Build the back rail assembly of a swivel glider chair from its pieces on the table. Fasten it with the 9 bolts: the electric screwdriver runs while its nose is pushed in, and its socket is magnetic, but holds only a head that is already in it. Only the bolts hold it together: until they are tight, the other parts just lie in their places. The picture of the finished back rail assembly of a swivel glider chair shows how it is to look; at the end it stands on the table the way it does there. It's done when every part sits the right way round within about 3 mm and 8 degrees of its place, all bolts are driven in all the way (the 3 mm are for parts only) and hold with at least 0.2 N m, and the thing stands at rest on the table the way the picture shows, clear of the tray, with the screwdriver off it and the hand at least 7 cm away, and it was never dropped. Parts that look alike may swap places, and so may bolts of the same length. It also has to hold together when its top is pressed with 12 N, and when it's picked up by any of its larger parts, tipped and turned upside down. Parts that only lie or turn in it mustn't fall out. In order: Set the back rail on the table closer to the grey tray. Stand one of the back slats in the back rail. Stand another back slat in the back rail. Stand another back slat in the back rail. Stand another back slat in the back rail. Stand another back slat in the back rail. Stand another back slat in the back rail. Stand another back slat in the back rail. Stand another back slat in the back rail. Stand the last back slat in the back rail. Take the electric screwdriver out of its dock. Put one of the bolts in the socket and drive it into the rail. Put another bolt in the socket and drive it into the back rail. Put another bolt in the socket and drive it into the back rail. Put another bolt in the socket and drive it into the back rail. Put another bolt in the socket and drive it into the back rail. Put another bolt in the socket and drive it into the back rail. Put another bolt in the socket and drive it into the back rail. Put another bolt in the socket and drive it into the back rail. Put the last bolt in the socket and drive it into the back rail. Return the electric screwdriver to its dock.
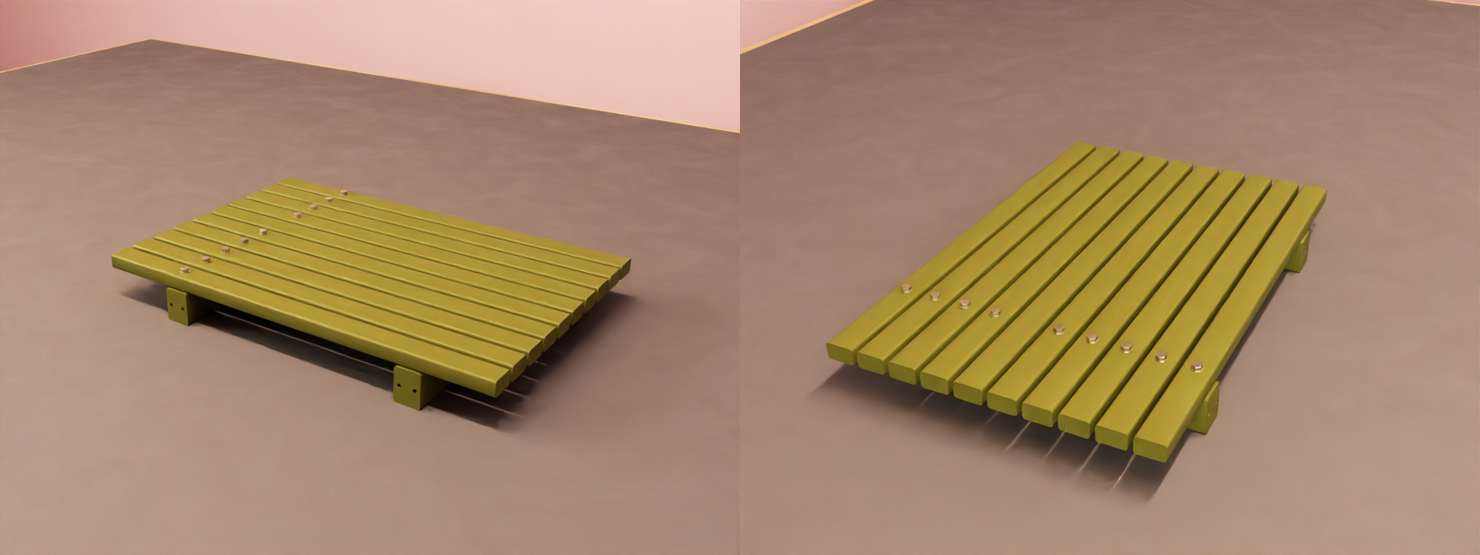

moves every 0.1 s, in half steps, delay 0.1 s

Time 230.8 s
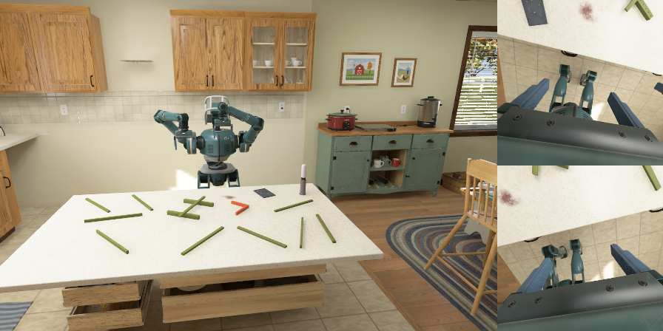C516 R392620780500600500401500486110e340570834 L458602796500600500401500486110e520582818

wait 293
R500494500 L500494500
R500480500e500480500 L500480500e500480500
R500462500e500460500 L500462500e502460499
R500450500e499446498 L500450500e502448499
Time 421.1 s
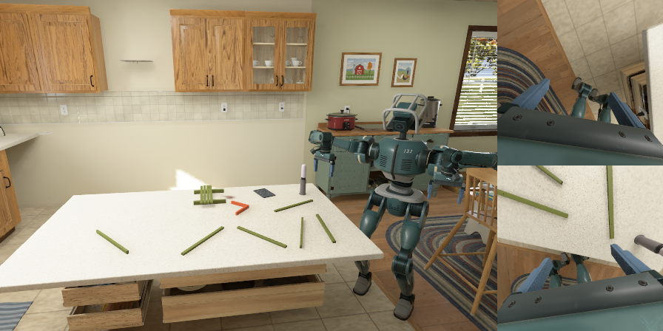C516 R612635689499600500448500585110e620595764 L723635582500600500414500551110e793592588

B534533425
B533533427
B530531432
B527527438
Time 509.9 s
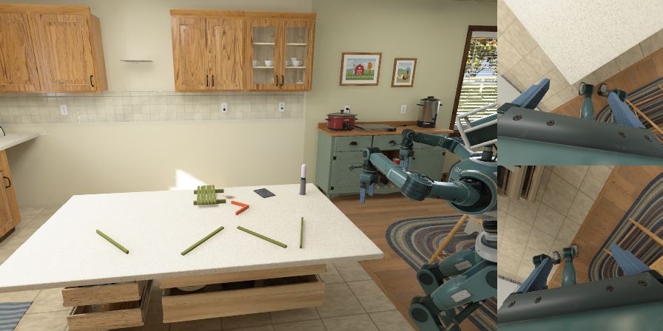C516 R744635705500600500563500578110e817597703 L643635587500600500563500578110e657593515

B484512501
B488509501
B492506500
B496503500
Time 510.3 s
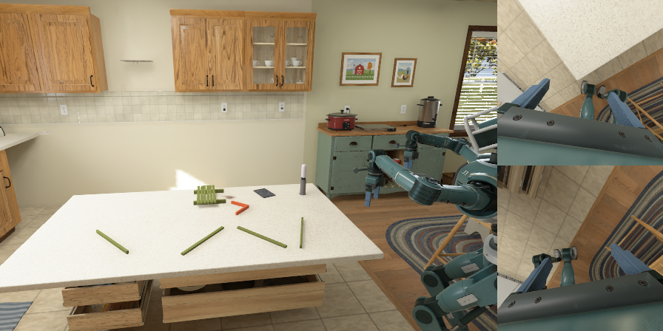C516 R745635699500600500563500578110e819597697 L645635581500600500563500578110e659593508

B498502499
B498504496
B495508491
B491512487
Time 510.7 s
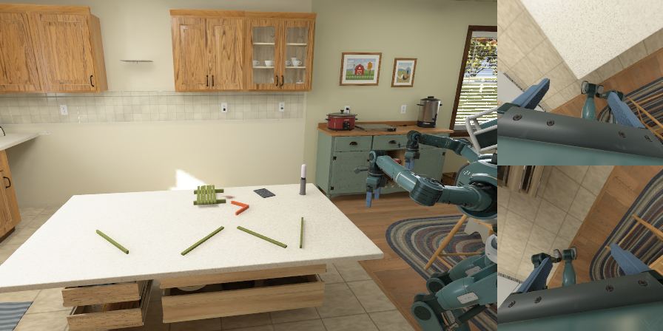C516 R746635697500600500563500577110e820597694 L645635580500600499563500577110e658593508

B488517483
B487521479
B485524474
B482527471
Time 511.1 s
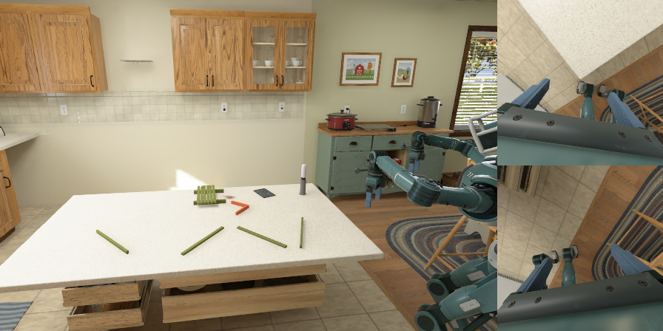C516 R752635690500600500567500574110e826597681 L644635579500600499567500574110e653593505

B480531468
B479533465
B478535463
B477537461
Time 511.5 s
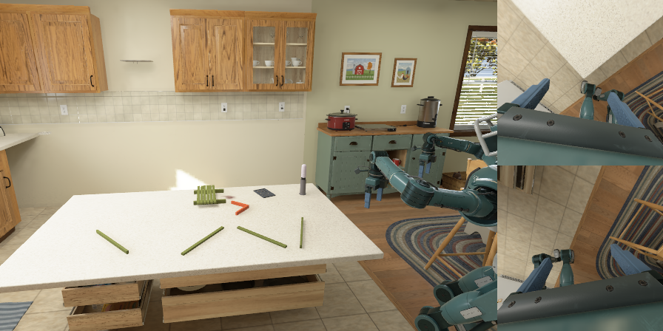C516 R761635676500600500574500567110e835597659 L643635576500600499574500567110e644593502

B476539460
B475540459
B475540458
B475540458
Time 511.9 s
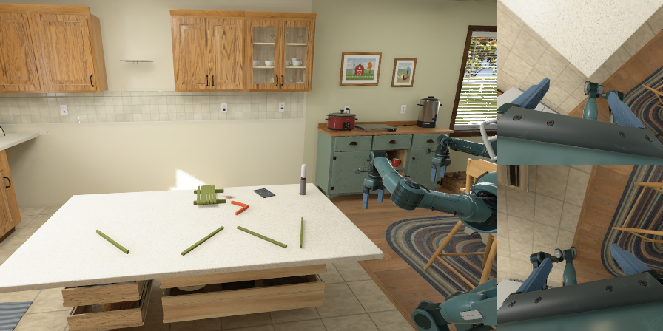C516 R771635658500600500582500557110e842597632 L642635573500600499582500558110e634593499

B475540458
B475539459
B476538460
B478536463
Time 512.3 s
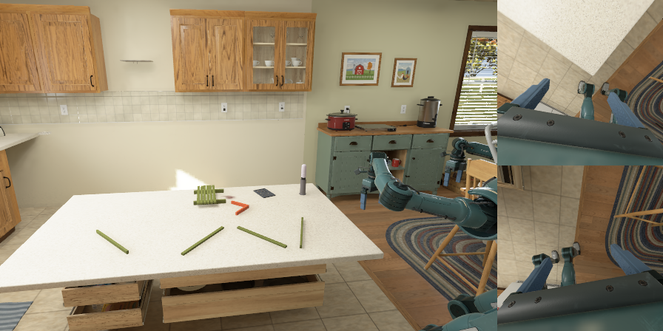C516 R778635638500600500588500547110e845597604 L640635570500600499588500547110e623593498

B479533465
B481531468
B482528470
B484525474
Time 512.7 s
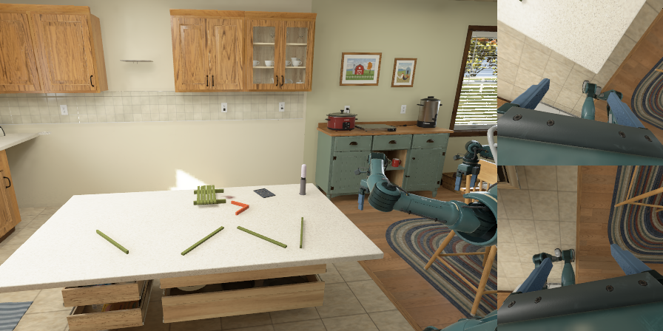C516 R783635622500600500593500538110e846597582 L638635567500600500593500538110e614593497

B486520478
B489517482
B492513486
B494509490
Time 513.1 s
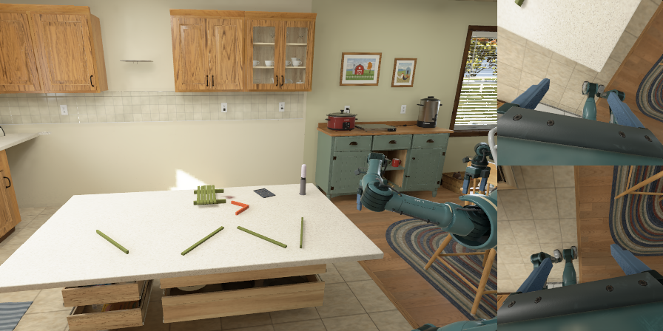C516 R784635611500600500595500532110e845597569 L636635566500600500595500532110e609593498

B497505495
hold
hold
hold
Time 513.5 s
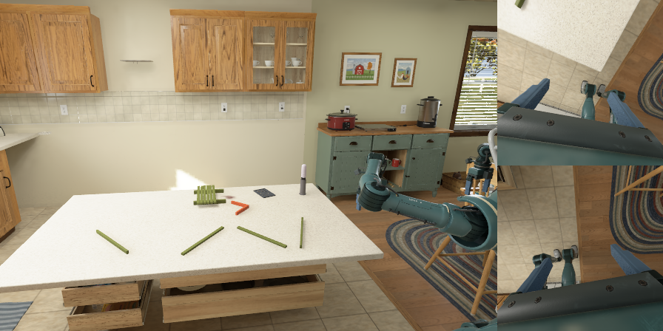C516 R785635609500600500595500531110e845597567 L636635566500600500595500531110e608593498

hold
hold
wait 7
B500501500
B500503500
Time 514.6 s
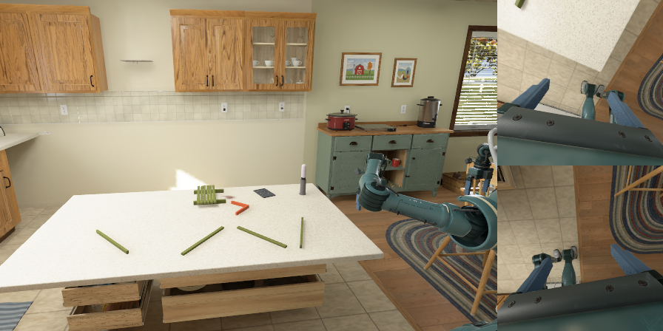C516 R784635609500600500595500531110e845597567 L636635566500600500595500531110e608593498

B501505499
B501508499
B502511499
B502513498
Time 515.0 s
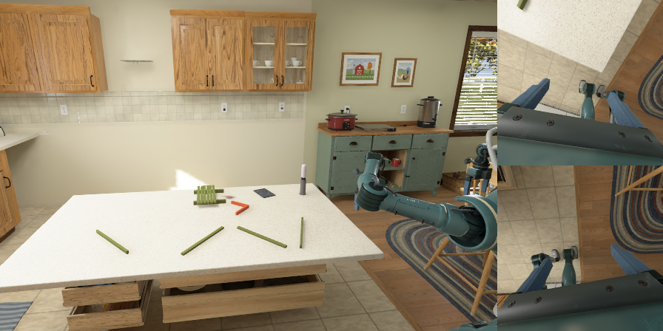C516 R782635609500600500595500531110e842597567 L633635566500600500595500531110e605593498

B502515498
B502517498
B503520497
B503522497
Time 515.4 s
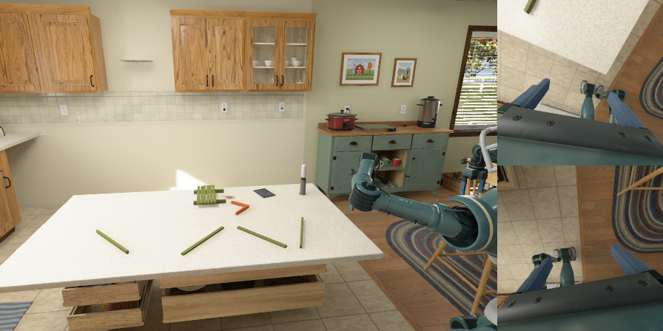C516 R774635607500600500596500530110e835597565 L625635565500600500595500530110e598593498

B503524497
B504526497
B504528496
B504530496
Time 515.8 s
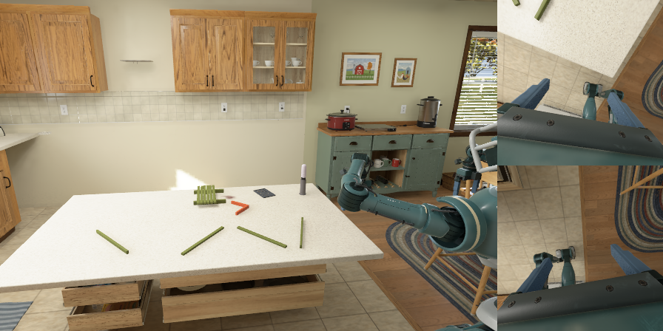C516 R766635606500600500596500529110e825597562 L616635565500600500596500529110e587593497

B504531496
B505533496
B505534495
B505536495
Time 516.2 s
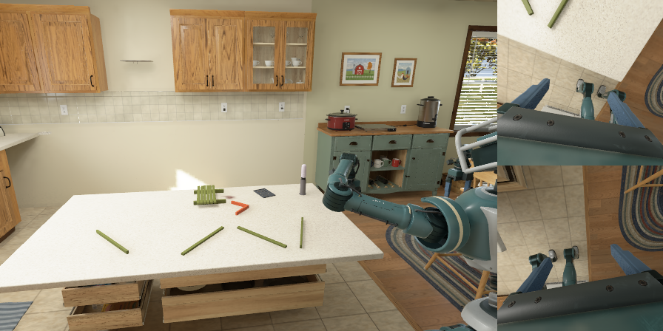C516 R752635603500600500596500527110e812597559 L602635565500600500596500527110e573593497

B505537495
B506539495
B506539495
B505539495
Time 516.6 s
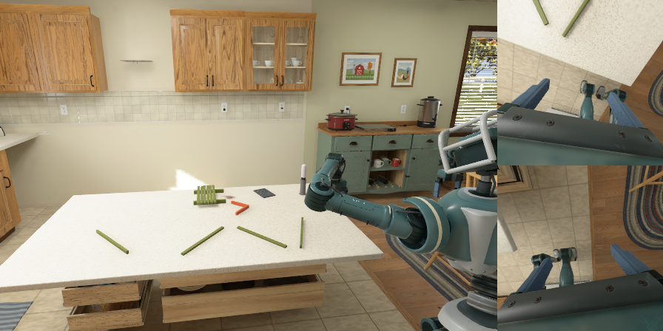C516 R739635601500600500597500526110e797597556 L588635565500600500597500526110e557593498

B505540495
B506541495
B506542495
B506541495
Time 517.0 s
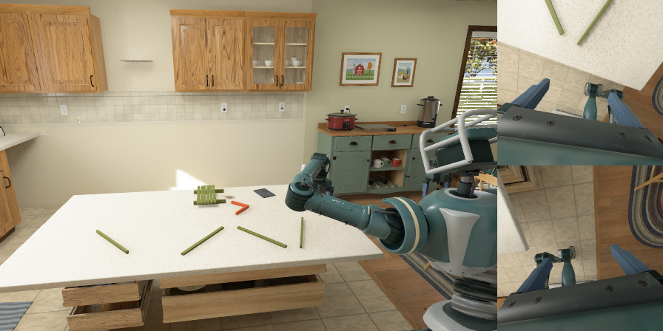C516 R723635599500600500597500525110e781597553 L572635565500600499597500525110e540593498

B506541494
B506541494
B506541495
B506540495
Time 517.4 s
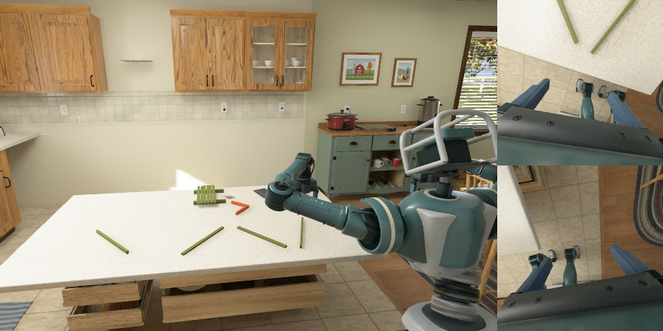C516 R708635596500600500597500523110e764597550 L556635565500600500597500523110e523593499

B505540495
B505539495
B505538495
B506537495
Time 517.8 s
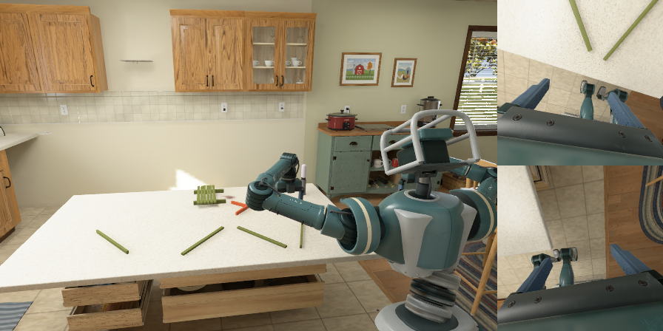C516 R691635594500600500598500522110e749597547 L539635565500600500598500522110e506593500

B505536495
B505535495
B505533496
B505531496
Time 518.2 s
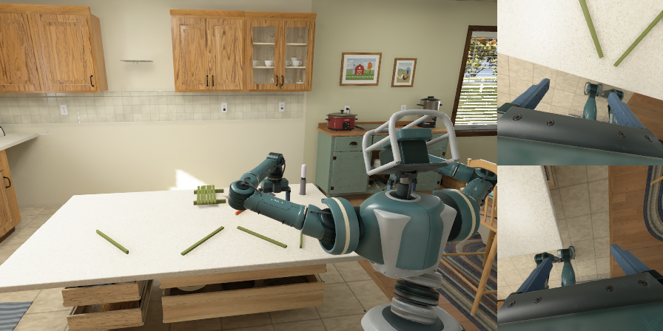C516 R678635593500600500598500520110e735597545 L525635566500600500598500520110e492593501

B504530496
B503528496
B503526497
B504524497
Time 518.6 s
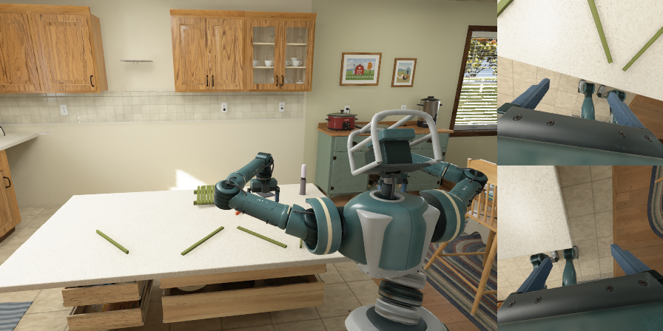C516 R668635592500600500598500519110e723597543 L516635566500600500598500519110e480593502

B504522497
B503520497
B502518498
B502515498
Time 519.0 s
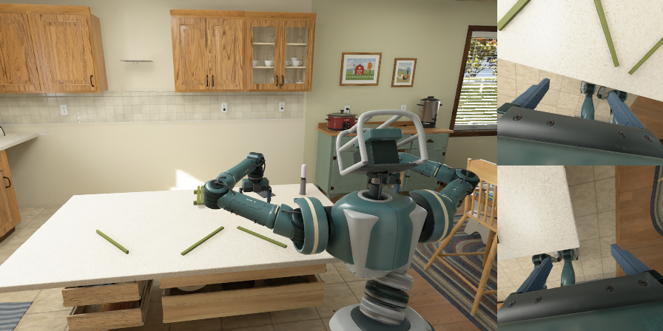C516 R660635591500600500598500518110e715597542 L507635567500600500598500518110e471593503

B502513498
B501510499
B501508499
B501506499
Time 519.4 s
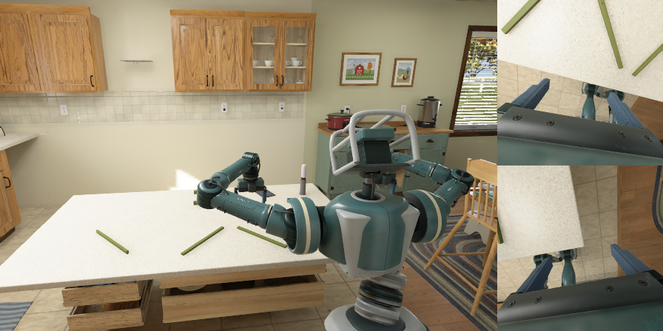C516 R656635591500600500598500518110e711597542 L503635567500600500598500518110e467593503

hold
hold
hold
hold
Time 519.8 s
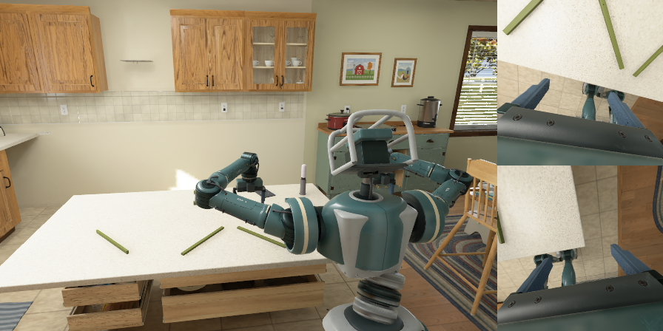C516 R656635591500600500598500518110e710597542 L503635568500600500598500518110e466593504

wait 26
L500500500500500500481
L502506510500498500500
L508514523500494500500
L512528541500488500500
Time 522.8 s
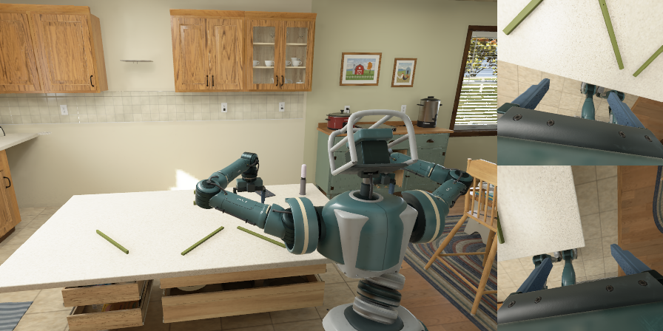C516 R656635591500600500598500518110e710597541 L503636569500600500598500519110e467593506

L516542559500482500500
L519552575500480500500
L521556585500478500500
L521556589503476501500
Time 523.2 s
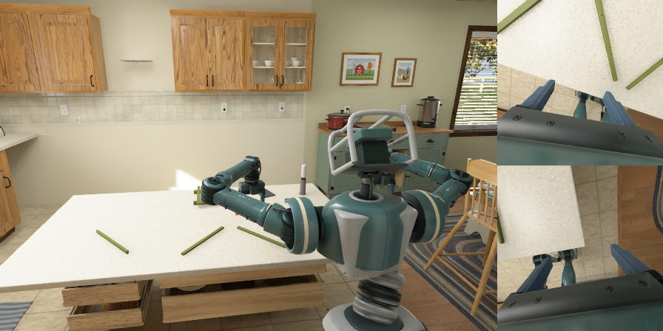C516 R656635591500600500598500518110e710597541 L507645582500600499595500532091e473594518

L519556590503476501500
L519554586502476499500e555514567
L520552581502478499500
L520544572503480501500
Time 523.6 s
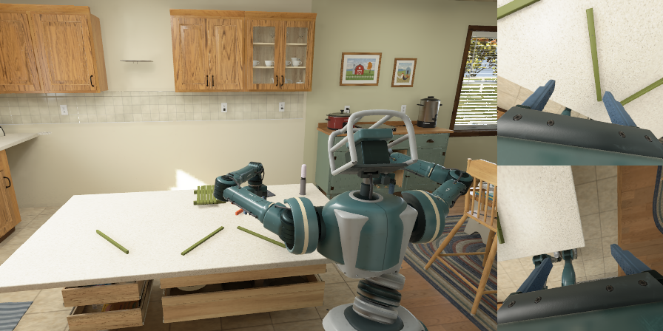C516 R656635591500600500598500518110e710597542 L511657600500600499588501548091e485598533

L517538561503484501500
L512526545502488499500
L507518530500492500500
L502508514
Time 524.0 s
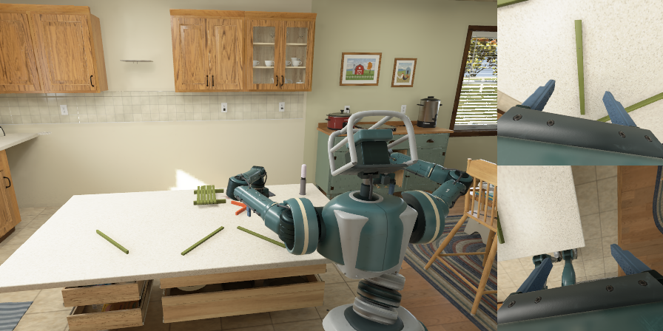C516 R656635591500600500598500518110e710597542 L514664612500600499582500557091e494602541

L500504504
hold
hold
hold
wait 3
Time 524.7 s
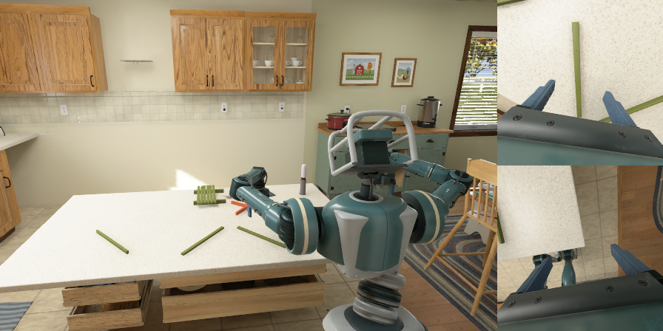C516 R656635591500600500598500518110e710597542 L514665613500600499582501558091e494603541

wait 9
L500500500500494500460
L498502501500484500460
L496506502500470500460
L496512502500452500460
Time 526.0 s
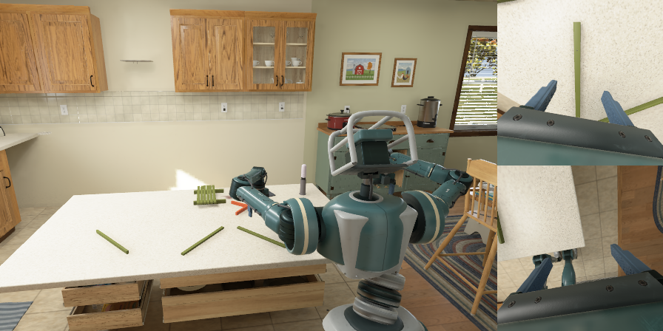C516 R656635591500600500598500518110e710597542 L514665613500600499577501564075e494603541

L495514502500436500500
L493514503500428500500
L491514504501424502500
L491514504501422502500
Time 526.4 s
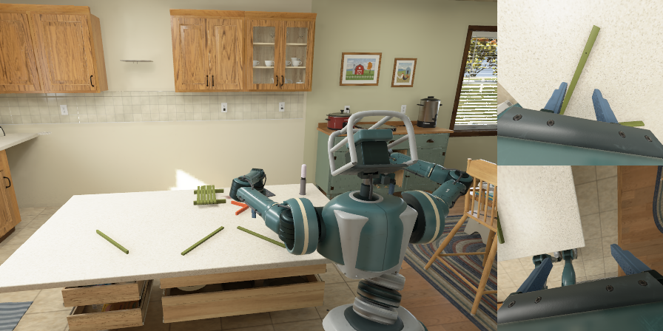C516 R656635591500600500598500518110e710597542 L512668614500600499539501592040e495604542

L491514504500422500500
L492514506502424499500
L494512505500424500500
L493512503500424500500e506498504
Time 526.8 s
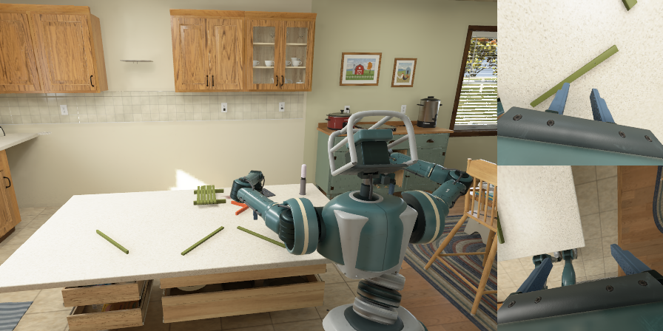C516 R656635591500600500598500518110e710597542 L510671615500600499477501597040e495605542

L493512503500422500500
L491512504501422502500
L492512506500422500500
L492514506500422500500
